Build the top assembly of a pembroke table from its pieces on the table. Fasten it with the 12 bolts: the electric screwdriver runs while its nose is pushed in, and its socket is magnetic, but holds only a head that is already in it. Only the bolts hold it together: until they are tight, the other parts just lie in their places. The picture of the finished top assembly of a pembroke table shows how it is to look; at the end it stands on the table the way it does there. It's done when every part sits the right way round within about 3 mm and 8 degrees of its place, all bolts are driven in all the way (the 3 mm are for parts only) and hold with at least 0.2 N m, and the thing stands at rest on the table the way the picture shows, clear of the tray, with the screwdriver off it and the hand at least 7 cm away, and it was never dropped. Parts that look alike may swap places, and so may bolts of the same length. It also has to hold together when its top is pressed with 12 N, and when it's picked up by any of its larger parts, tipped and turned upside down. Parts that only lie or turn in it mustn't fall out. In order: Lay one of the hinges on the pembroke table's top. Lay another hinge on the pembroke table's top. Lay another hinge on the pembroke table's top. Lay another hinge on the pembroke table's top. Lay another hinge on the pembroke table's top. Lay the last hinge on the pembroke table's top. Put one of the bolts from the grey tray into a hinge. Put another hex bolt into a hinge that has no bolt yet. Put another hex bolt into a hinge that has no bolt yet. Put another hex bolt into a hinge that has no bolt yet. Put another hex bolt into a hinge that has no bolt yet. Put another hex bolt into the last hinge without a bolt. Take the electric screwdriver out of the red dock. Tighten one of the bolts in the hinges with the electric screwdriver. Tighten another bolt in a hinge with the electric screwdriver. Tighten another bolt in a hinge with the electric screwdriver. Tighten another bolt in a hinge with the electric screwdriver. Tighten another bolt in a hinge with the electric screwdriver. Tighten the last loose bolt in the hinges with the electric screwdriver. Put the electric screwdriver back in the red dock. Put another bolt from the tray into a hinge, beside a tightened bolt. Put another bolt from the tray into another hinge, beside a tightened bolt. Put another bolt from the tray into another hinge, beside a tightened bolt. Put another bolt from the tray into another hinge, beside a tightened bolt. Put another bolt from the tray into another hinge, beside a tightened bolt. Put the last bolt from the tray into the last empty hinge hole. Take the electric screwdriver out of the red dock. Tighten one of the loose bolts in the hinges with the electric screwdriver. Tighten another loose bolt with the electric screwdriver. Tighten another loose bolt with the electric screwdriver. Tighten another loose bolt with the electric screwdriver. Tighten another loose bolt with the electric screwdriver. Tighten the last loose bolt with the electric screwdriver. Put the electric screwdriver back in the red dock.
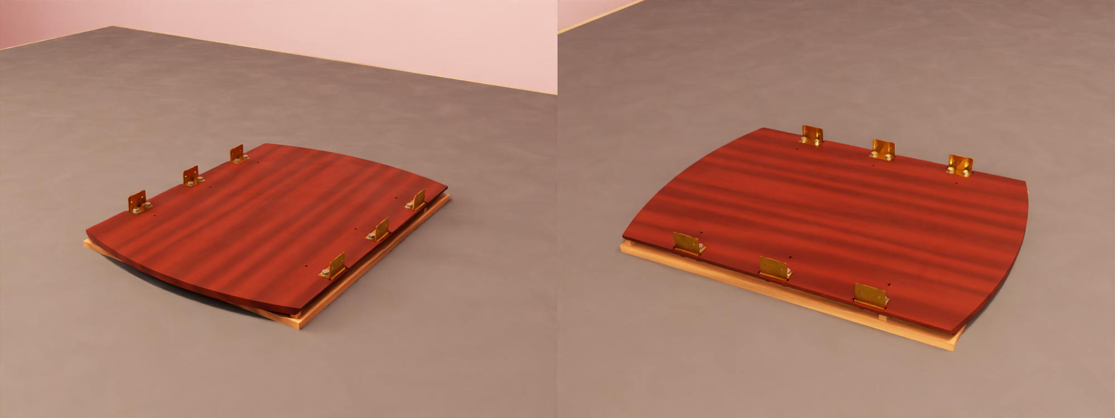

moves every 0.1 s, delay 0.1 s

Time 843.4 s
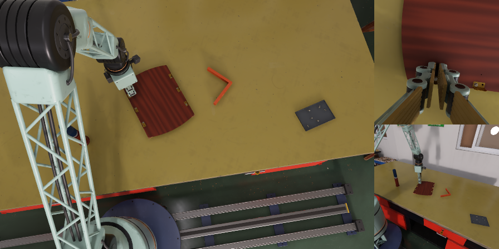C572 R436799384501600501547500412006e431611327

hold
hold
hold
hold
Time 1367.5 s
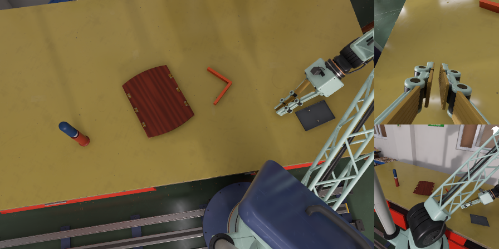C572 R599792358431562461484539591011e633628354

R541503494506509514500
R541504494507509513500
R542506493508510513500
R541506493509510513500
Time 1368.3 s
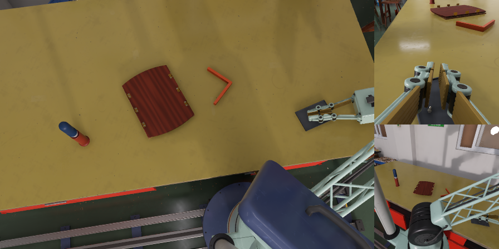C572 R633796352407536497502512599011e683651335

R527505493509507507500
R517508496506505504500
R508509499
R502507500501501500500
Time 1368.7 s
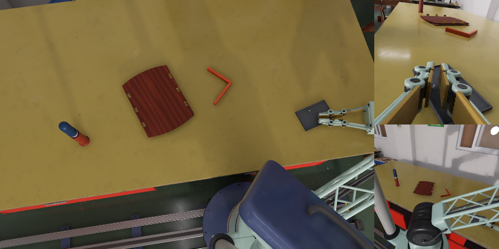C572 R643798349404527510511500599011e698661324

R501504500
R500502500
hold
hold
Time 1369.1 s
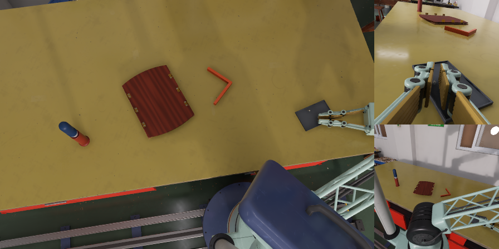C572 R643800350404527511511500599011e700663324

hold
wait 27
R500501500500499500500
R500502500500498500500
R501503500500498500500
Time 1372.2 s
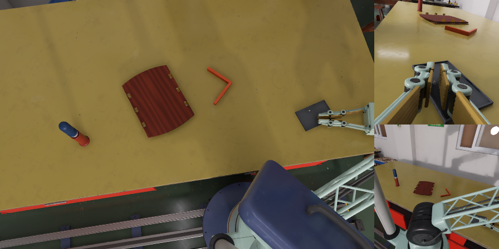C572 R643800349404527510510500599011e699663324

R501504500
R500505500
R499504500
R499502500500500500489
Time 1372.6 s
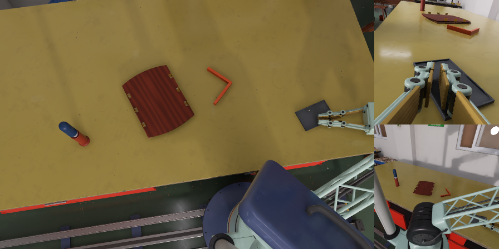C572 R644802349404527508509500600011e700665325

R500501500
hold
hold
hold
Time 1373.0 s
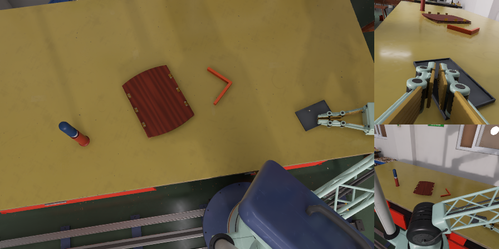C572 R643802349404527508509500600006e700665326

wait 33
R500500500
R500497500
R499494500
R498491500
R495490501500499499500
R485491504500497497500
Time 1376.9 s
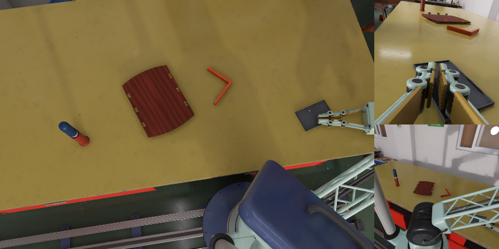C572 R643800349404527509509500600006e699663325

R473494507499494494500
R460496510499492491500
R453495511500491488500
R449495512500491487500
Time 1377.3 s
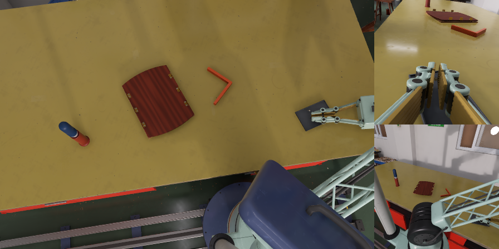C572 R633797352406534502502500600006e688654332

R450496511501491487500
R450497512501491488500
R450496512502491489500
R450497513502491488500
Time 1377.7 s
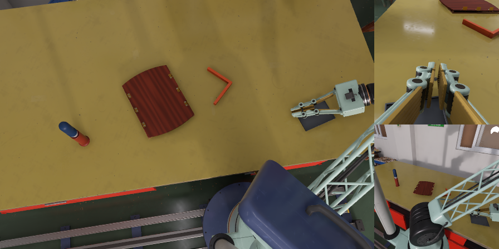C572 R611796357414550490488500599006e664639343

R451497512503492488500
R450497510503492489500
R451497509504492489500
R451497509504492490500
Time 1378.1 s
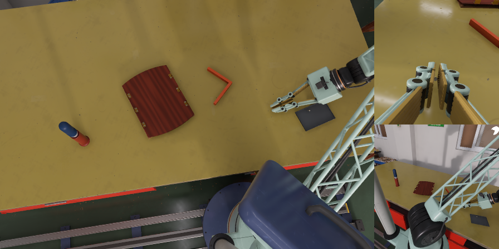C572 R591795362426564480475501597006e637627350

R452496509504493490500
R453497509504493491500
R455498509505493491500
R455498510505492491500
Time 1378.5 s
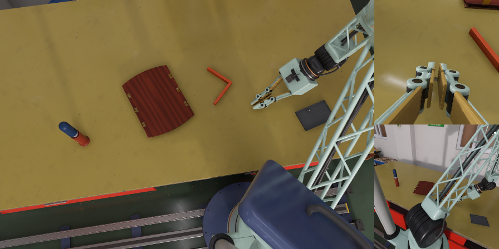C572 R568794366442577475461501592006e604616351

R455498509505492491500
R455498509506493491500
R454498508506493492500
R453497507507492492500
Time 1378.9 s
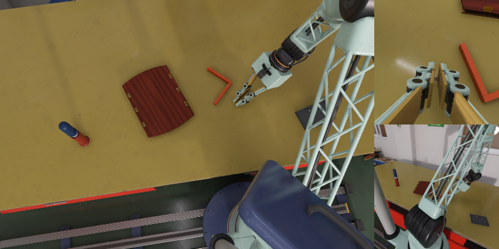C572 R552793370455585474452502588006e586611349

R453497508507492492500
R453497508507492492500
R452498509507492492500
R451497508507491492500
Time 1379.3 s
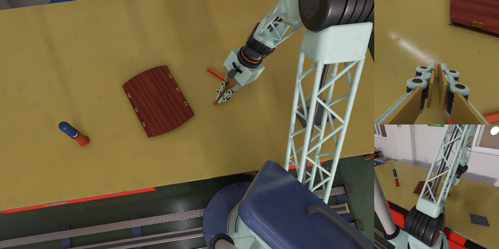C572 R532792373470592477442501581006e564607344

R451498507508492493500
R451499507509492493500
R450500508509491493500
R449500509509491493500
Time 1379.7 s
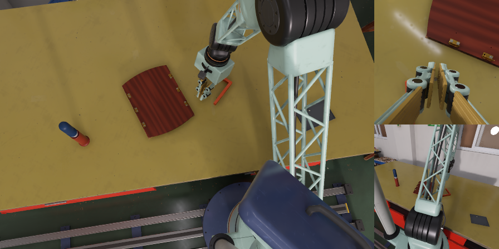C572 R511792377484597483432502573006e544606337

R451500508509491494500
R455501506509492495500
R467503505508494496500
R479505504505496498500
